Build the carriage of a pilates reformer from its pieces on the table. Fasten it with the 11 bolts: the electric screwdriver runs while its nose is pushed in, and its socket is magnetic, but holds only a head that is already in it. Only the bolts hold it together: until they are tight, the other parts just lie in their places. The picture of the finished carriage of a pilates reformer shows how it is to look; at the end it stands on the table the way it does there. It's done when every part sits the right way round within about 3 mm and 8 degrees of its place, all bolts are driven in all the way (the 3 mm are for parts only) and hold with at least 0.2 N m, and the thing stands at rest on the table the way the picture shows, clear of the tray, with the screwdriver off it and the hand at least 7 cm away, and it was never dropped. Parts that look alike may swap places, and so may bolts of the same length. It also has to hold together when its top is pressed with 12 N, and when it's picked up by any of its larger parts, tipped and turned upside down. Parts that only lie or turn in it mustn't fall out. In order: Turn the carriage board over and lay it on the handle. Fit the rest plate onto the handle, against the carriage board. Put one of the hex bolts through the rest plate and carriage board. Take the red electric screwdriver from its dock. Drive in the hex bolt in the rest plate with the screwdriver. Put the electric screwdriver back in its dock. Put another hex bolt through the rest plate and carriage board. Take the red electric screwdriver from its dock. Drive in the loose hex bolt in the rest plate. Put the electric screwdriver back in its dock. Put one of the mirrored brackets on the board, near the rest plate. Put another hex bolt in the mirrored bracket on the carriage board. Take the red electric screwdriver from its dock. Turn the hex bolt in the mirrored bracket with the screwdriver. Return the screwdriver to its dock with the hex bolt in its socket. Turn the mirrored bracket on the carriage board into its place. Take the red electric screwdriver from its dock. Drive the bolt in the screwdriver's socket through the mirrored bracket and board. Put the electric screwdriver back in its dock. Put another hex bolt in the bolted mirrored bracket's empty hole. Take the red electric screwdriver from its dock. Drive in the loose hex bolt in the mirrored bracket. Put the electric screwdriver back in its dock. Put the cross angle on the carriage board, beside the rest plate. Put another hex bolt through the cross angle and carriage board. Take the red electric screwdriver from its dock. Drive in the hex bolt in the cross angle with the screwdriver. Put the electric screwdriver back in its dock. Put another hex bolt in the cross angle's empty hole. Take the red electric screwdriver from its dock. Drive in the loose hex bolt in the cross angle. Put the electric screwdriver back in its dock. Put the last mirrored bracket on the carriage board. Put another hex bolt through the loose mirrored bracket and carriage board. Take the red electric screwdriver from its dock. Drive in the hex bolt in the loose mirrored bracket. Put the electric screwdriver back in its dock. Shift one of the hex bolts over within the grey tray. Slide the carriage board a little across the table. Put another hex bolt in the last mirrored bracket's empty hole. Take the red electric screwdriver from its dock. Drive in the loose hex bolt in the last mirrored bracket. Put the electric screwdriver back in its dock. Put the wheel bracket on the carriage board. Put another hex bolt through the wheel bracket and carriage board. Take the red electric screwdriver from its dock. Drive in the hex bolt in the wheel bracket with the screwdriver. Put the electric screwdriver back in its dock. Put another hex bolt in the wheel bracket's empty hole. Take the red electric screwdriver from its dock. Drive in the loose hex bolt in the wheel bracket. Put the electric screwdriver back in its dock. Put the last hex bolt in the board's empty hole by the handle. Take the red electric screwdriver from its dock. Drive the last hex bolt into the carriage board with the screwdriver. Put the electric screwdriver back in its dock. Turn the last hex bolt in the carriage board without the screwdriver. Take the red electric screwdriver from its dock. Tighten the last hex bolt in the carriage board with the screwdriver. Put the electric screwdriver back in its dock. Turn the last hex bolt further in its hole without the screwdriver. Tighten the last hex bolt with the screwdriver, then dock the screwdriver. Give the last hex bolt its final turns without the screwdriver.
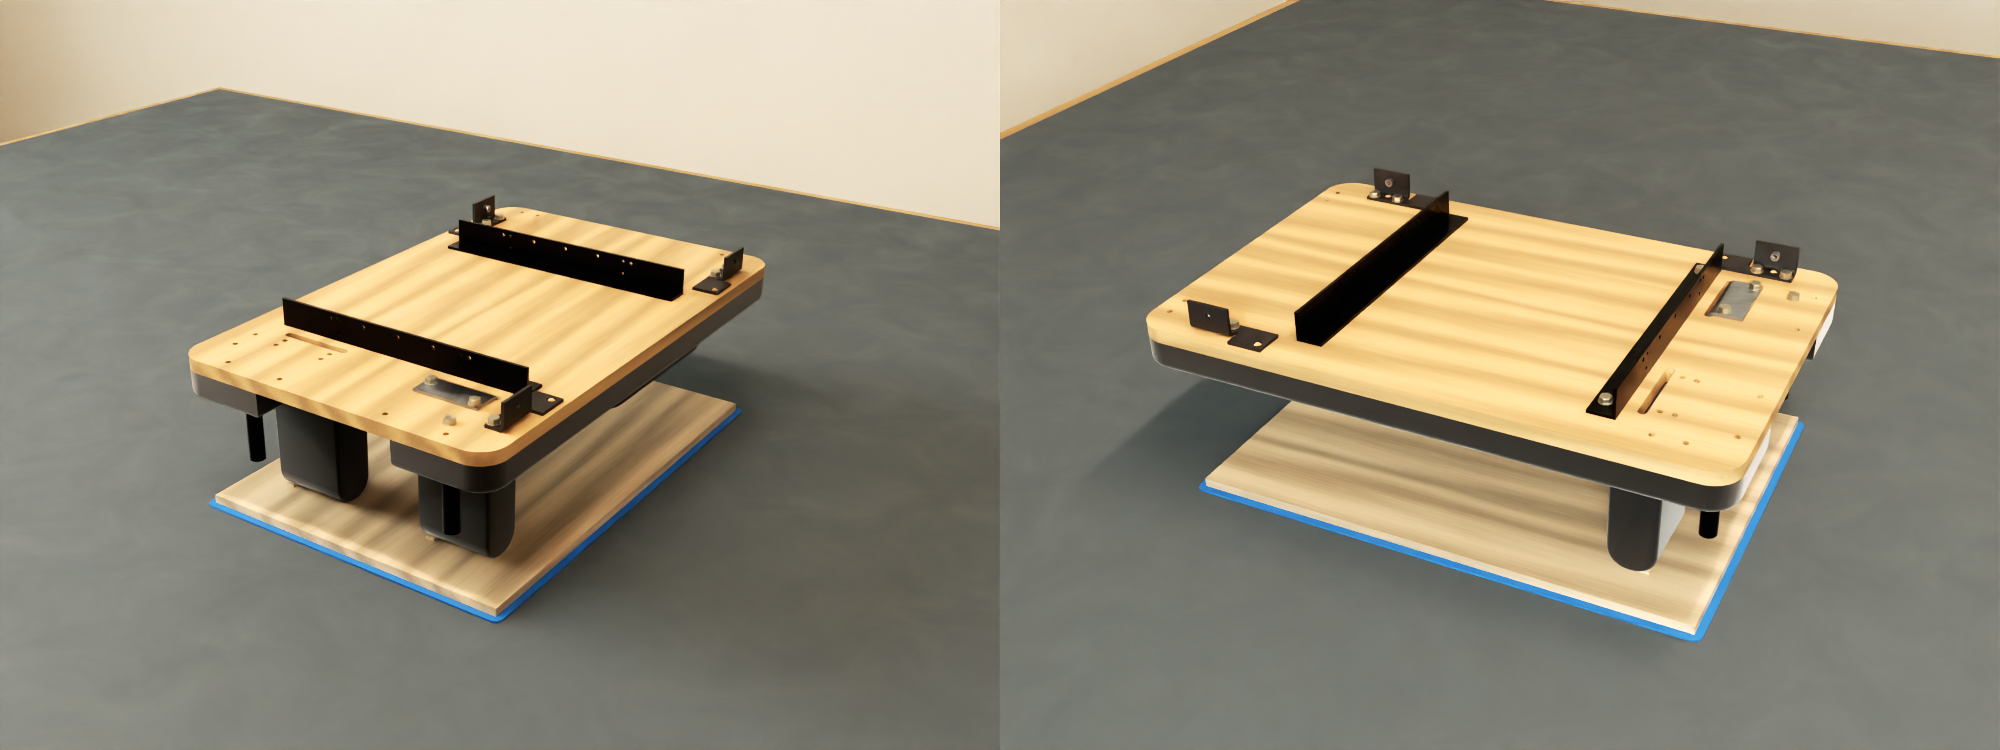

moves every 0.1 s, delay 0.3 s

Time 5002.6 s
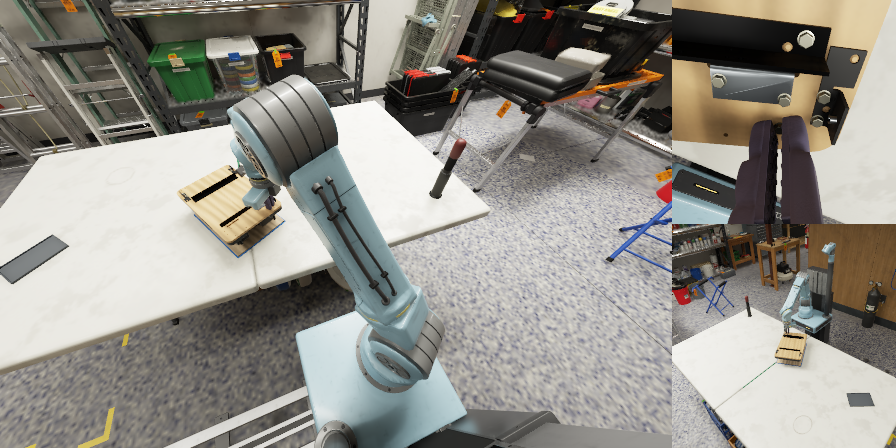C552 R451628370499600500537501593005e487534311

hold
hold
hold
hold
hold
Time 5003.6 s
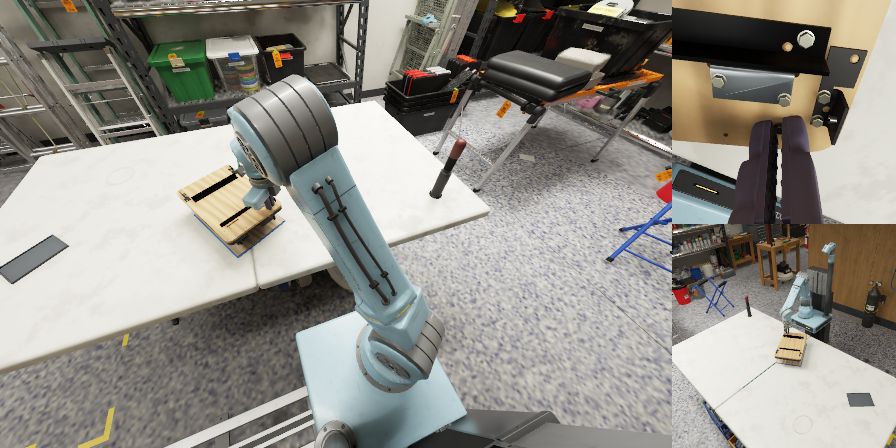C552 R451628370499600500537501593005e487534311

hold
hold
hold
hold
hold
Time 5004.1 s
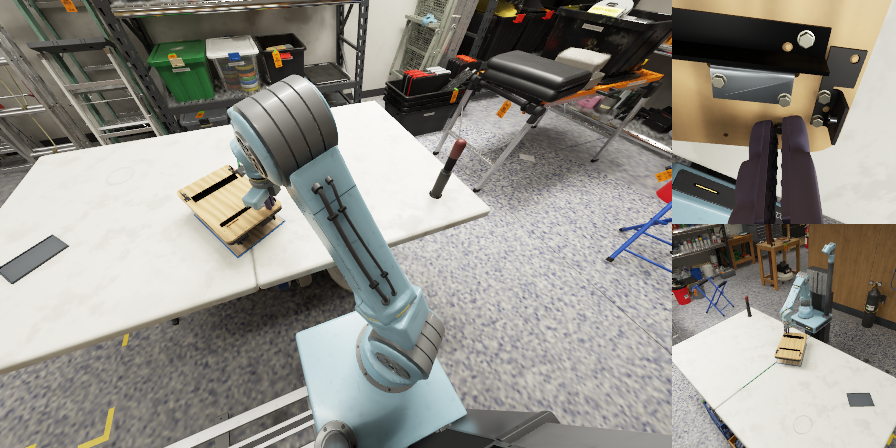C552 R451628370499600500537501593005e487534311

hold
R500506501
hold
hold
hold
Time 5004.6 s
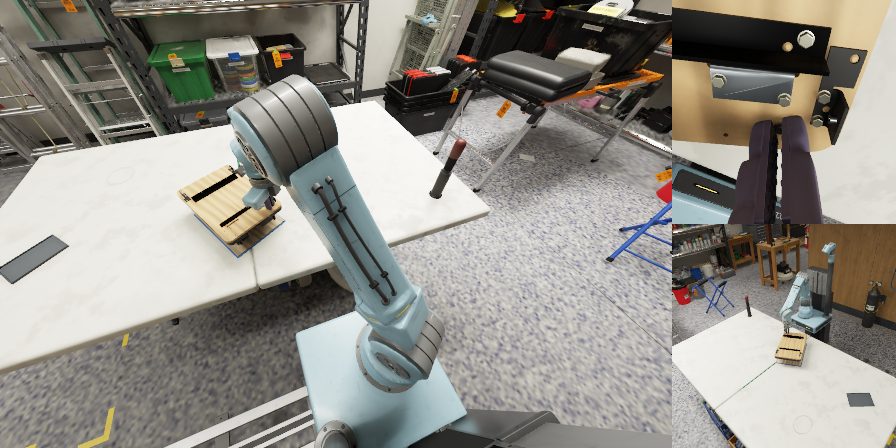C552 R451628370499600500537501593005e487534311

hold
hold
hold
hold
hold
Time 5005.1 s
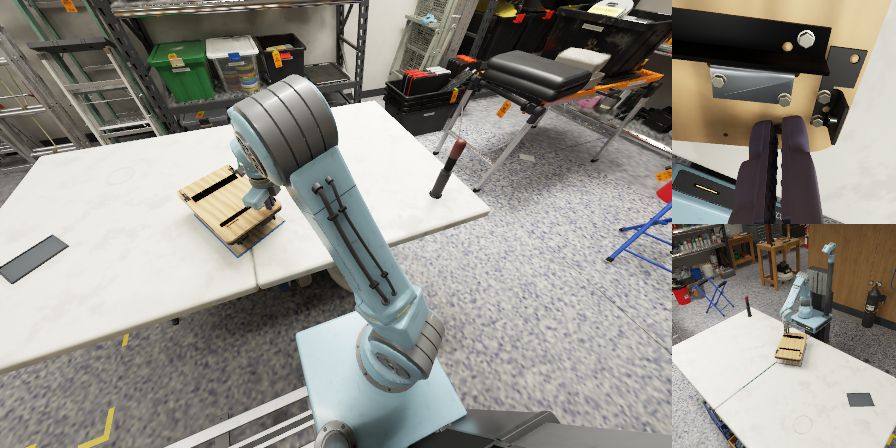C552 R451628370499600500537501593005e487534311

hold
R500505501500505499500
R500505500500512499500
R500505500500516499500
R500505500500516500500
